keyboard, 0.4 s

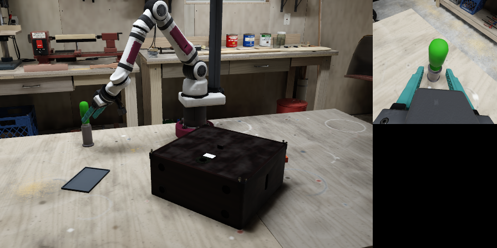R -383 428 1255, -61 71 36, 50 0 86, 48. Camera 553, 0 34 94, 100 0 0

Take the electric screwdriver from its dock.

> a20 f14 w13
